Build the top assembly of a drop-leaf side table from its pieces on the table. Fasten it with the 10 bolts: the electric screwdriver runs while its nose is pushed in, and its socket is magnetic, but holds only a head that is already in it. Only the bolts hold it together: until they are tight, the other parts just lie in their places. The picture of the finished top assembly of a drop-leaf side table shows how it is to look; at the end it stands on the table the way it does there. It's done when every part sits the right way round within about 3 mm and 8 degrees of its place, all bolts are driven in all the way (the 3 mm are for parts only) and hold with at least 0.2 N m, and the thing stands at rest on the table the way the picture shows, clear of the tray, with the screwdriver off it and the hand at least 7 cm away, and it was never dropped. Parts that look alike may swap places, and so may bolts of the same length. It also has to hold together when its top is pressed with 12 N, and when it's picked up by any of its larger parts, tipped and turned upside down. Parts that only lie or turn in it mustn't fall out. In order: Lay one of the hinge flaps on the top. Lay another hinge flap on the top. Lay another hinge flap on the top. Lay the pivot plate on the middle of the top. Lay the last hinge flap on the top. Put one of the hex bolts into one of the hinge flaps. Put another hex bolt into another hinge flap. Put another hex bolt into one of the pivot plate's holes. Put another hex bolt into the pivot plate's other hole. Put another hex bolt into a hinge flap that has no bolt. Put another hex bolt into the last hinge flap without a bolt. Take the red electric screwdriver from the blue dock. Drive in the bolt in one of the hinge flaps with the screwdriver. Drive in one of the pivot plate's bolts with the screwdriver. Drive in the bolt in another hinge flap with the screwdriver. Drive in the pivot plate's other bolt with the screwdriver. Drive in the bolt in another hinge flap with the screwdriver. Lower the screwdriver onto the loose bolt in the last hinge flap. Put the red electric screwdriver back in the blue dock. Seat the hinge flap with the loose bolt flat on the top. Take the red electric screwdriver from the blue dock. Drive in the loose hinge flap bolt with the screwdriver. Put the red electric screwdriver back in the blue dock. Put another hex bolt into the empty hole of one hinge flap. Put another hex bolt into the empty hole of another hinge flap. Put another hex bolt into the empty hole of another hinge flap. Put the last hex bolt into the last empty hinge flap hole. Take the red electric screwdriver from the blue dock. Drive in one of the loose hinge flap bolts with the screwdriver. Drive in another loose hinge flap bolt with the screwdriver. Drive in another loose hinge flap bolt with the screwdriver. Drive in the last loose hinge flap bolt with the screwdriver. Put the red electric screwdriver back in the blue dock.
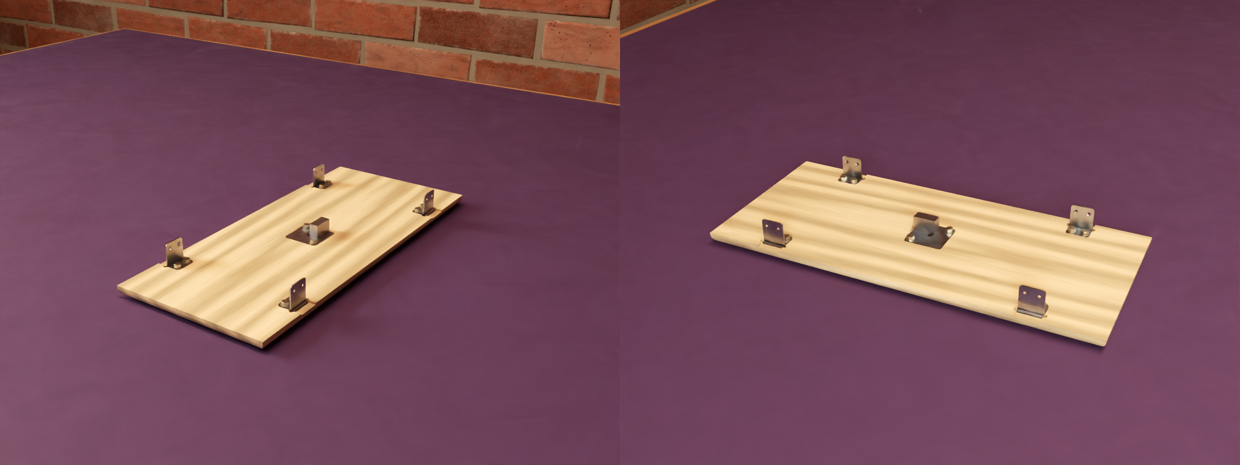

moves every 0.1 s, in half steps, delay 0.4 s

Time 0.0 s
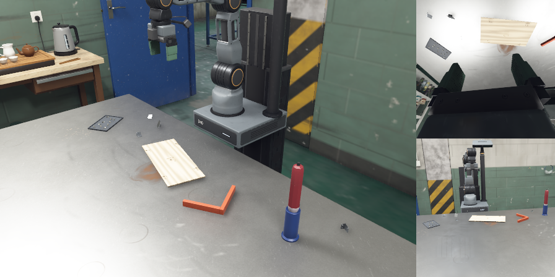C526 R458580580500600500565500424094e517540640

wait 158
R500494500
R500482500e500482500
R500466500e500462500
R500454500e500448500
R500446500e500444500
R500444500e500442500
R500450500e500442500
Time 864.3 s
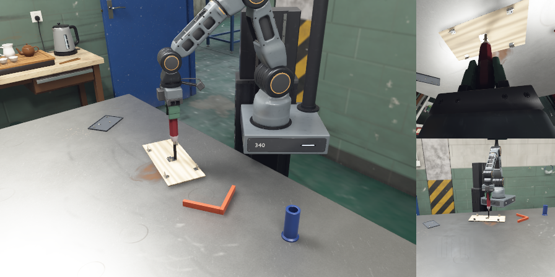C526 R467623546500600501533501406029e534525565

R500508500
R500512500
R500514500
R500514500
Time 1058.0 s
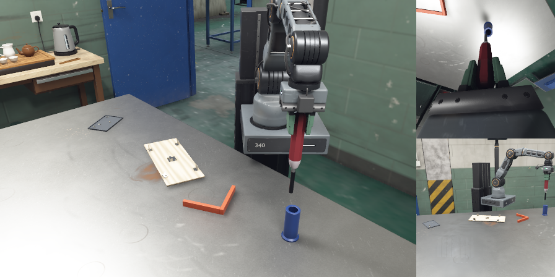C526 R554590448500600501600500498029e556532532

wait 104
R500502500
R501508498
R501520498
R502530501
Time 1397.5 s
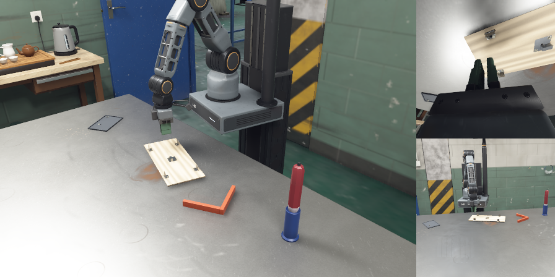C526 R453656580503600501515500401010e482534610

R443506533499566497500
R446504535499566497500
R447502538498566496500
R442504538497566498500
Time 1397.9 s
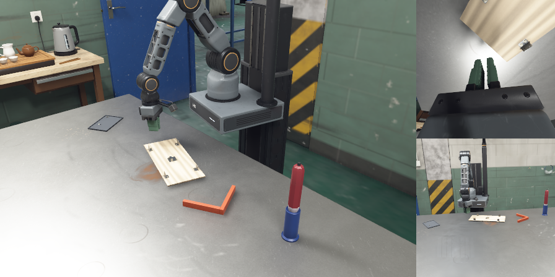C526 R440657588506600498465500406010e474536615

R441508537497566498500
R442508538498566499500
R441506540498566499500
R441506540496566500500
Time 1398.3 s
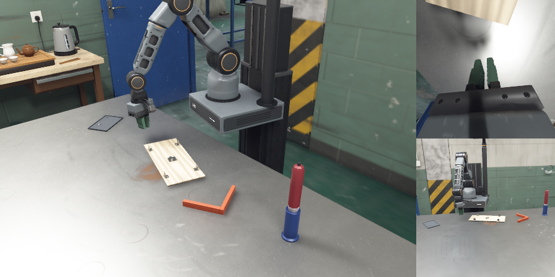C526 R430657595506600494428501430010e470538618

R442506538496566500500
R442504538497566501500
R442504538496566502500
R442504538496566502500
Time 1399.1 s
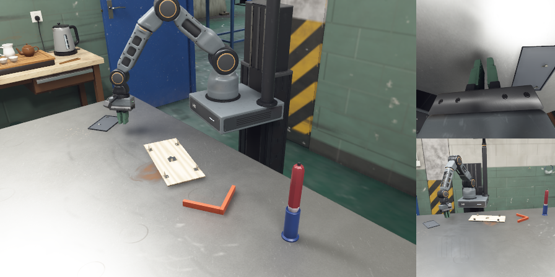C526 R405660611497599486403501523010e458545629

R442504538498564503500
R446504535498560503500
R454502531498554503500
R467502520499538502500
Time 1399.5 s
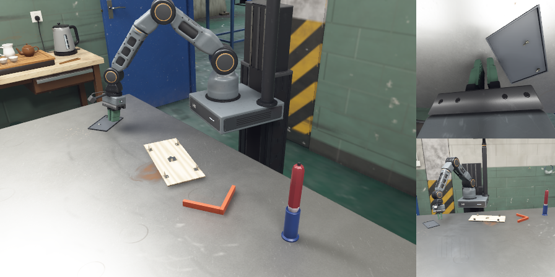C526 R392661619489599487425500567010e454549632

R480502514501522503500
R491502507502510501500
hold
R500500500500500500500
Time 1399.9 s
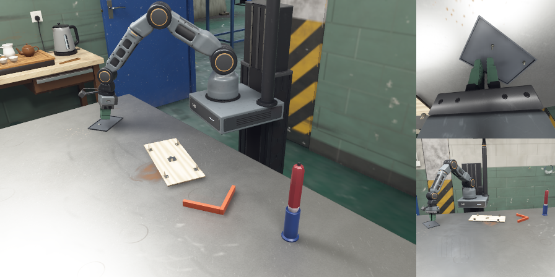C526 R380662627482598493465501594010e449554635

hold
hold
hold
hold
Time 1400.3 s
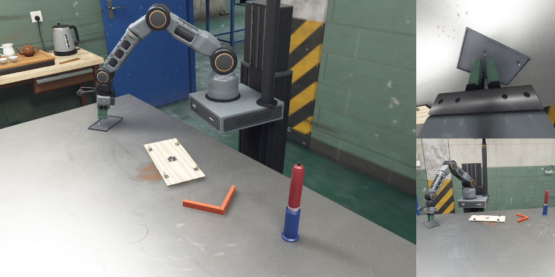C526 R378662628481598495472500596010e449555635

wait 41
R500494500
R500486500
R500480507498496503500
R502482527497486510500
R506490545494478515500
R509504552492474516500
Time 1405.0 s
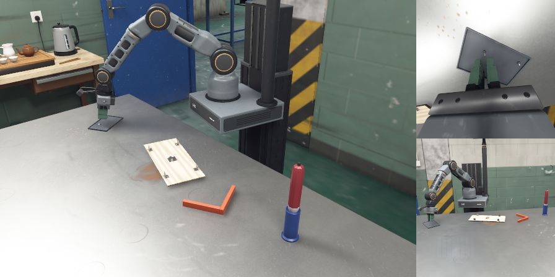C526 R378661628481598494472500596010e450554635

R511512551492474516500
R512512549494476515500
R512508547492476514500
R510510546492476514500
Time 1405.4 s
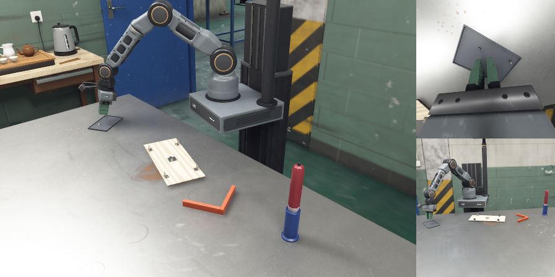C526 R379658635474596488461501592010e452551641

R508510537493480512500
R505506526495484509500
R502504515497490505500
hold
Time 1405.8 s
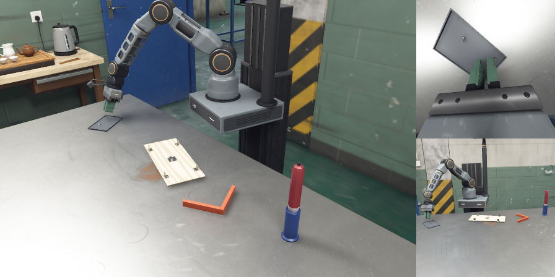C526 R381660644468592479447501585010e453551648

hold
hold
hold
hold
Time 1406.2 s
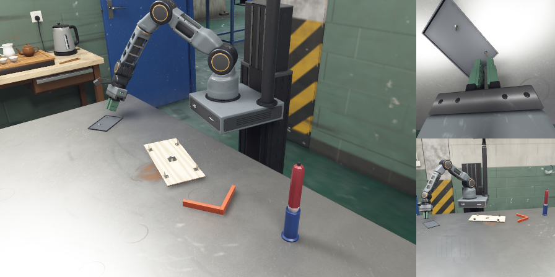C526 R382662651464589471437500578010e452552654

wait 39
R496500495
R487502487500498500500
R476506478
R465510472500498500500
R469516474500498500500
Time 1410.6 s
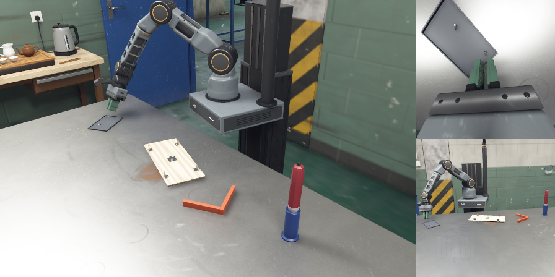C526 R382662650464589471437500578010e452552653

R482520487
R495518497
R498512499
R498506499
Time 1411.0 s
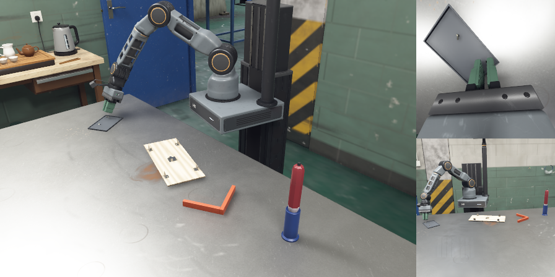C526 R376664646465589470436500577010e449557651

hold
hold
hold
hold
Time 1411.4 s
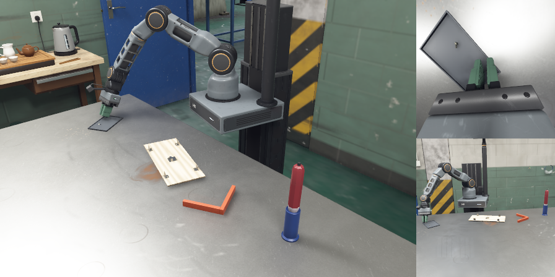C526 R375667645465589470436500576010e447559651

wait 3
R501500498
hold
R500502500
R501504503
R501506503
R500506500
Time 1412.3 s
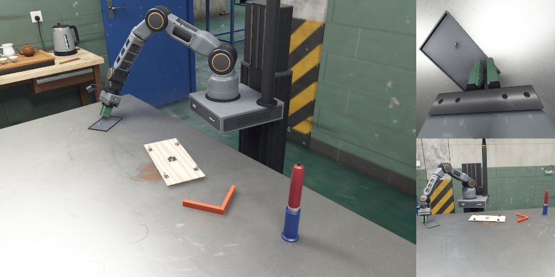C526 R375667644465589470435500576010e447559651

R498504499
R500500500
hold
hold
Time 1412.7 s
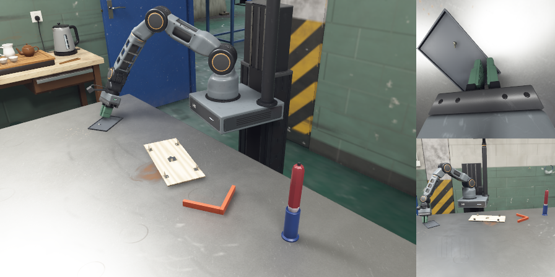C526 R375668645465589470435500576010e447559651

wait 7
R498500499500500500497
hold
hold
R500500500500500500509
hold
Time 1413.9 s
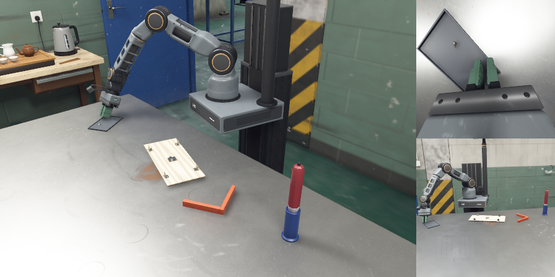C526 R375668645465589470436500576010e447559651

hold
R500500500500500500497
R500500500500500500497
hold
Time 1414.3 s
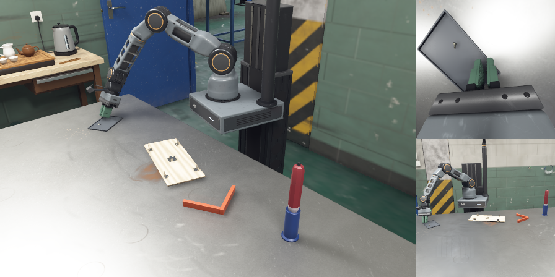C526 R375668645465589470436500576007e447559651

hold
hold
hold
hold
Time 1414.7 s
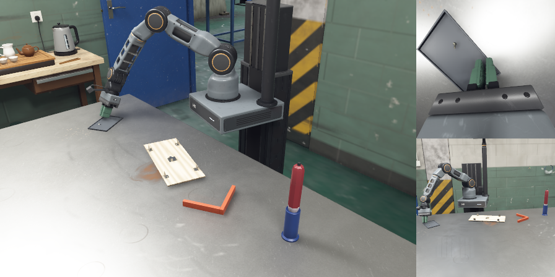C526 R375668645465589470436500576006e447559651

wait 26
R500498500
R500492500
R502484497
R514486488
R526494480
R521506485
R509510493
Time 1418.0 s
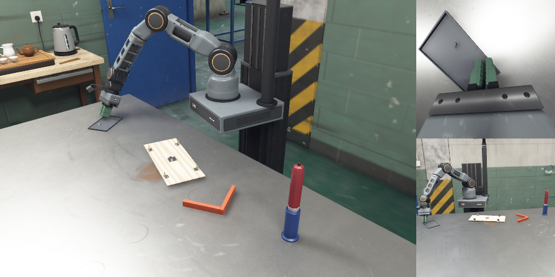C526 R375666644465589470436500577006e448558650

R503510499
hold
hold
hold
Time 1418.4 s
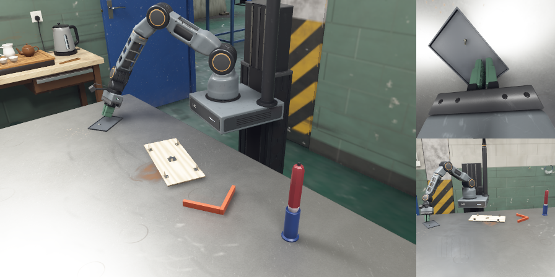C526 R379666642465589470436500576006e449556649

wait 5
R500504500
R503506499
R501506498
R500504500
R500500500
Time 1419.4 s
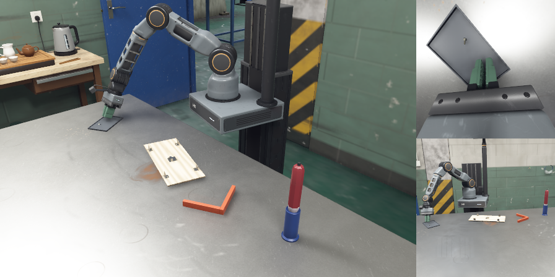C526 R379667642465589470436500576006e448557649

hold
hold
hold
hold
hold
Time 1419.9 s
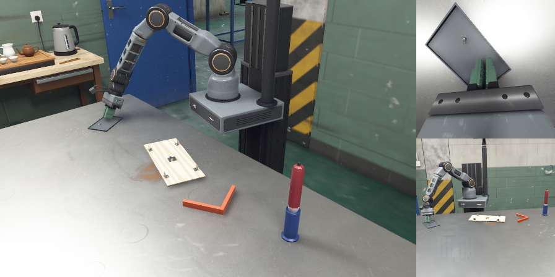C526 R379668641465589470436500576006e448557649

hold
hold
hold
hold
hold
R500500500500500500506
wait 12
R500494500
R500486500
R505478503502500497500
R508476507507498492497
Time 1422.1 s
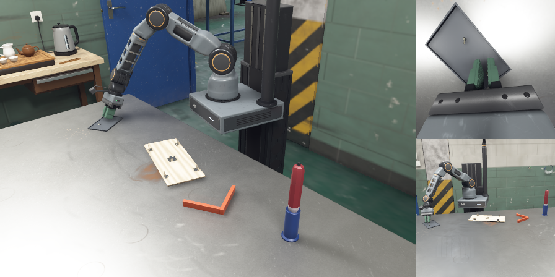C526 R379668641465589470436500576012e448557649

R513480510513498487509
R515490514517500480500
R518496517518500478500
R518496517518500478500
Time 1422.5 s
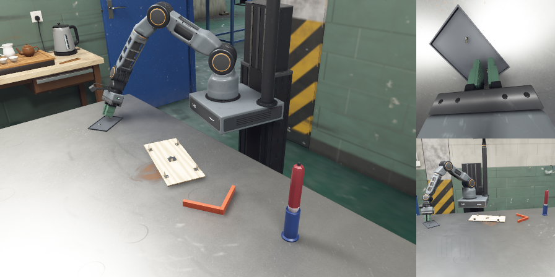C526 R380664642467590472435500576012e450554649

R512496514516500481500
R508498510512500488500
R504500505506500494500
hold
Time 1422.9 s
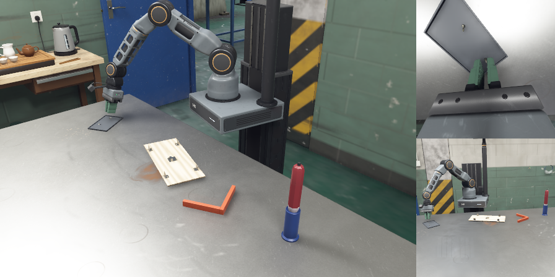C526 R383662645480596482435500576011e451553647

R500500500501500498503
hold
hold
hold
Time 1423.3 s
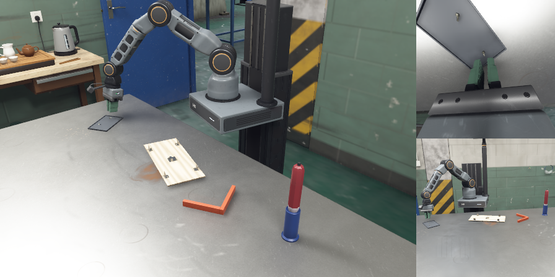C526 R385662647487599489435500576011e451553646

R500500500500498500497
hold
hold
R500500500500502500496
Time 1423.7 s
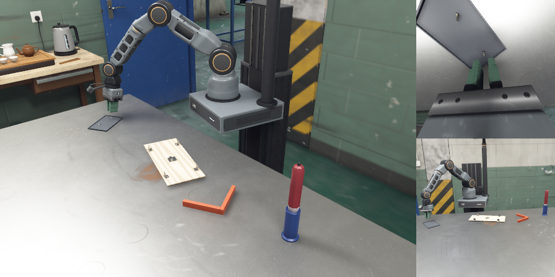C526 R385662647488599489435500576014e451553646

hold
hold
hold
hold
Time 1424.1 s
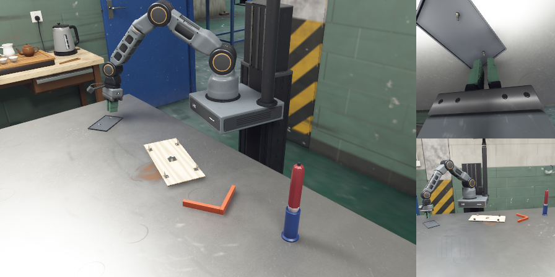C526 R385662647488599489435500576010e451553646

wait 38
R498502499
R493504491500502500500
R484510484500506500500
R474518473500512500500
R471524471500514500500
R481522482
R494518494
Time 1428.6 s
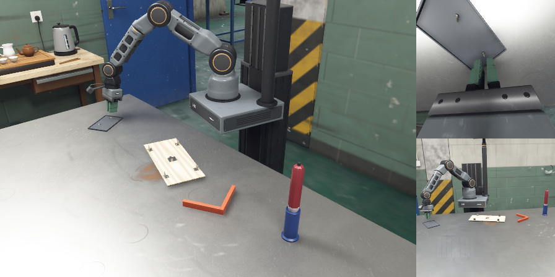C526 R384663646488599489436500577010e449554645

R498512499
R498508499
R498504499
hold
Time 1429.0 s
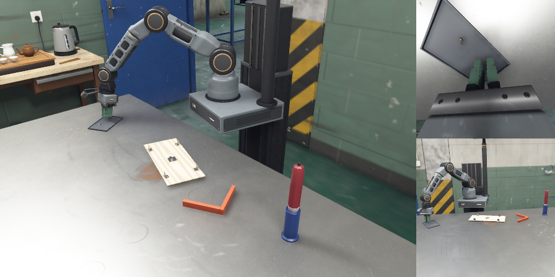C526 R379667641487599490441500581010e446559643

hold
hold
hold
hold
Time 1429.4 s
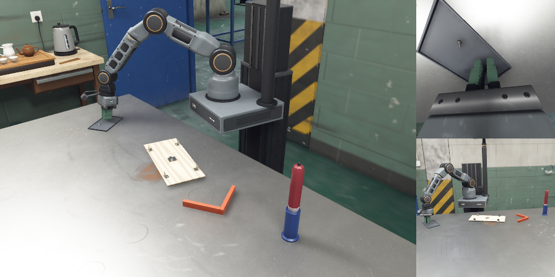C526 R379669641487599490441500581010e446560643

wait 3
R499500502
R499502502
R501504503
R499502502
R499500502
hold
R500500500500502500497
